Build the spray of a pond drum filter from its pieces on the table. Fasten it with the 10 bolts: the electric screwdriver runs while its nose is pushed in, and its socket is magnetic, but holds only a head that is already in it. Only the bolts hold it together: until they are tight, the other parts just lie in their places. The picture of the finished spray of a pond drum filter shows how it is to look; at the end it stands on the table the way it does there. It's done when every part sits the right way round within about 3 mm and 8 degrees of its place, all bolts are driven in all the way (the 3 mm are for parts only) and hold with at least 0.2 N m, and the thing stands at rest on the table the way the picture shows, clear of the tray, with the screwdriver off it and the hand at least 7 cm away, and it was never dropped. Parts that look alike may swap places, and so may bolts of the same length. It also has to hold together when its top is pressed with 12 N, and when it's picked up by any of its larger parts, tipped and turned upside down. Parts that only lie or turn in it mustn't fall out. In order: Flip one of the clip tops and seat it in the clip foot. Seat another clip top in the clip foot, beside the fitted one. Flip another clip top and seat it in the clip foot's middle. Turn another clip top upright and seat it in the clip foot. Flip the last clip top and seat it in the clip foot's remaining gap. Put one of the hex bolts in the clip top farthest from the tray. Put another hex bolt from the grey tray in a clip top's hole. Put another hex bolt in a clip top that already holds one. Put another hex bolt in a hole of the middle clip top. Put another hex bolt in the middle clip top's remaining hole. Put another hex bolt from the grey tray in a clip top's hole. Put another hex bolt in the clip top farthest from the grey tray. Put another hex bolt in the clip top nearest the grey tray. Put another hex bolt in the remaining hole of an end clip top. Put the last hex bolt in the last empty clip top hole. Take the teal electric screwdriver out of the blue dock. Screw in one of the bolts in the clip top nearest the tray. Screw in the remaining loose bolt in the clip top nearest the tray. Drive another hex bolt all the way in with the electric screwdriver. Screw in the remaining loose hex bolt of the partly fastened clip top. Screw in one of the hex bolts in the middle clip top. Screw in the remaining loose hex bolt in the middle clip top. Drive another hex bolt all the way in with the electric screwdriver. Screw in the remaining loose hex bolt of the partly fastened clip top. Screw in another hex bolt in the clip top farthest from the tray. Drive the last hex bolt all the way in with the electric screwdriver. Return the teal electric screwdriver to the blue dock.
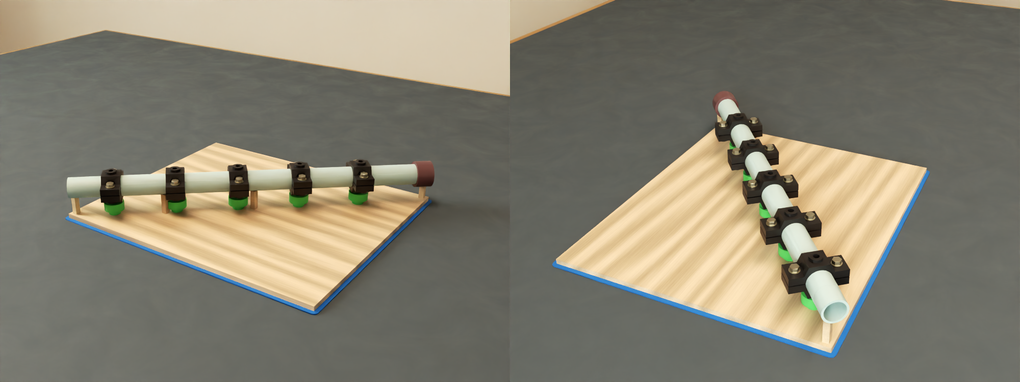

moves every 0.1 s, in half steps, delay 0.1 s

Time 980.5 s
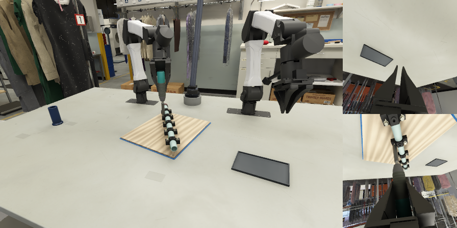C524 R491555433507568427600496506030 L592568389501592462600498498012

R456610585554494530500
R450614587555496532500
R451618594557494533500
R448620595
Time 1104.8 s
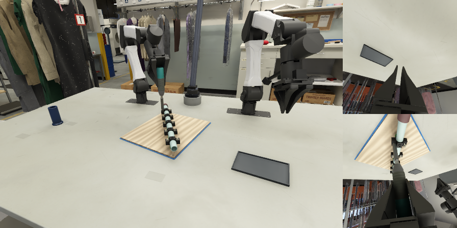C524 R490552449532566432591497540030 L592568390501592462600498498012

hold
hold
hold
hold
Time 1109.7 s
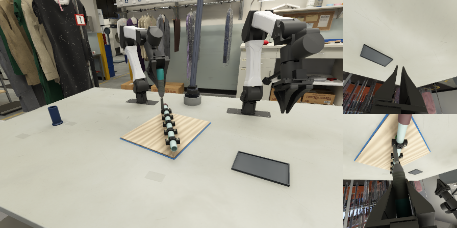C524 R489556450532568434591497541030 L592568390501592462600498498012

hold
hold
hold
hold
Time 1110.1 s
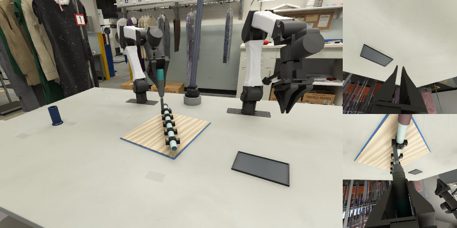C524 R489556450532568434591497541030 L592568390501592462600498498012

hold
R438616593
hold
R439616595
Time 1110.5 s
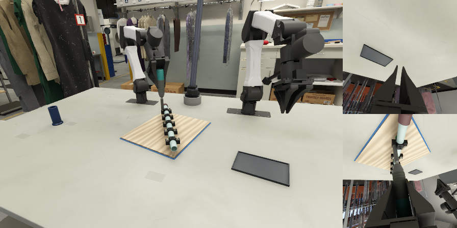C524 R489556450532568434591497541030 L592568390501592462600498498012

hold
hold
hold
R438616593
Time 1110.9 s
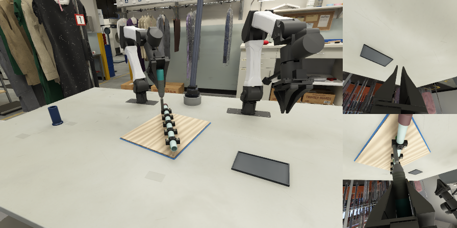C524 R490556450532568434591497541030 L592568390501592462600498498012

hold
hold
R439614595
hold
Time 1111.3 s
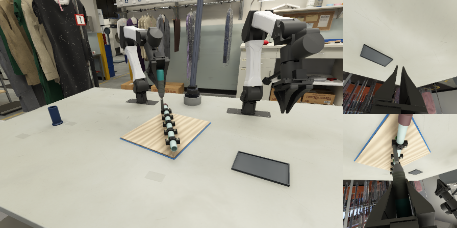C524 R490556450532568434591497541030 L592568390501592462600498498012

R436614594
hold
hold
hold
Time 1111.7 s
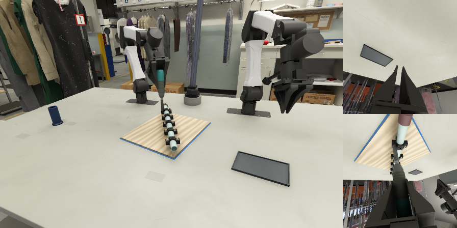C524 R489556450532568434591497541030 L592568390501592462600498498012

hold
hold
hold
hold
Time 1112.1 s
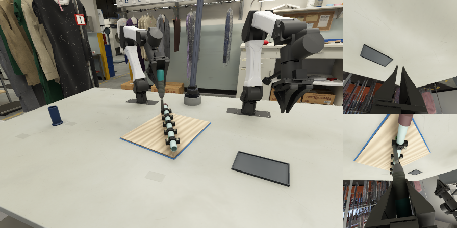C524 R490556450532568434591497541030 L592568390501592462600498498012

hold
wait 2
R442602584551502533500
R455580565541502527500
R468560544529502520500
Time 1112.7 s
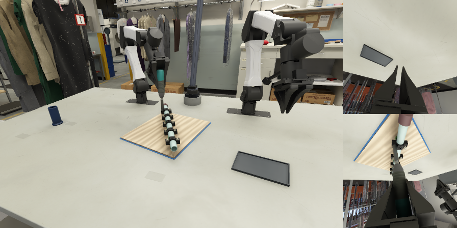C524 R490556450533567434591497541030 L592568390501592462600498498012

R479536525519502513500
R489512510510502507500
R499492498500502500500
R506472489491502495500
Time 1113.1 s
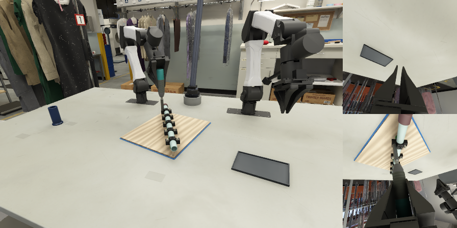C524 R489554449532566432591497541030 L592568390501592462600498498012

R510450480485502492500
R513436476483502488500
R511428477
R511428481484502490500
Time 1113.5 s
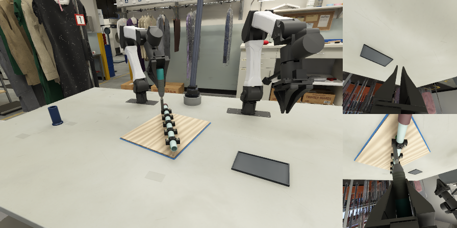C524 R490553449532566432591497540030 L592568390501592462600498498012

R507444488489502494500
R503464492494502496500
hold
R507474488
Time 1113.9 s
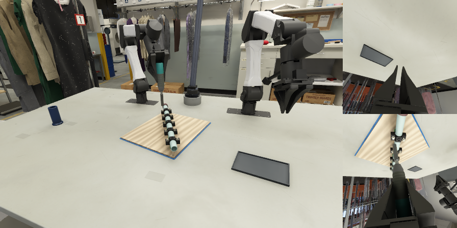C524 R490547448532565431592497540030 L592568390501592462600498498012

hold
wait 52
R510470484489502492500
R514470482494508492500
R517472481497518493500
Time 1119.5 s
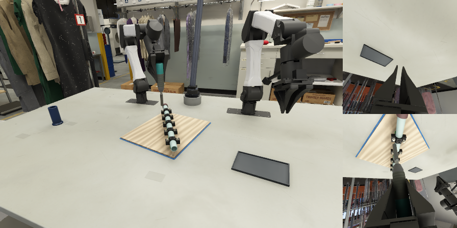C524 R489548449531567433592497539030 L592568390501592462600498498012

R522472476500528491500
R527472472502536490500
R528472469500536491500
R527476474497532493500
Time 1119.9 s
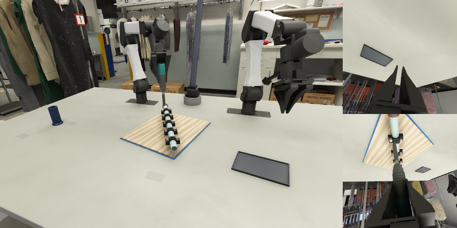C524 R492548447518572433598494520030 L592568390501592462600498498012

R526480479494524492500
R524484484492516493500
R520488486492510493500
R518488487
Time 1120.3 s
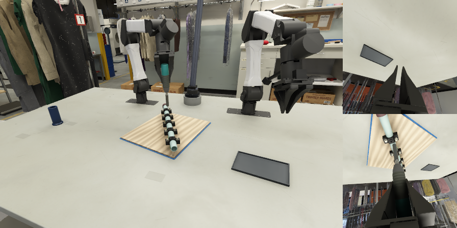C524 R496549446509574433600493506030 L592568390501592462600498498012

R514484487
hold
hold
R507482488
hold
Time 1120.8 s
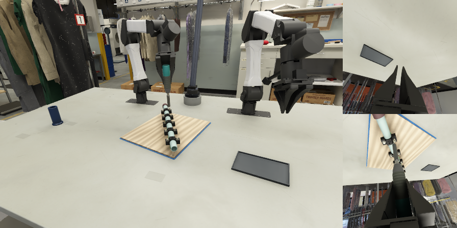C524 R497550446509574433600492505030 L592568390501592462600498498012

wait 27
R509480487
R510482489
R510484489
R510484489
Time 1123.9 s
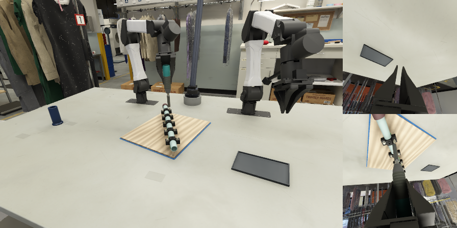C524 R497550446509574433600492505030 L592568390501592462600498498012

R510484489
R510484489
R507486488
R507484488
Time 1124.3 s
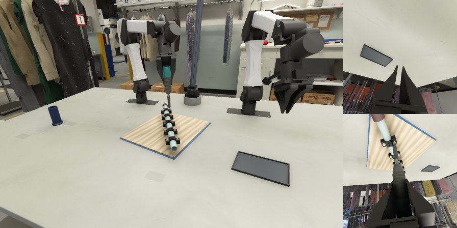C524 R497551447509574433600493505030 L592568390501592462600498498012

R509484487
R509482487
R507482488
hold
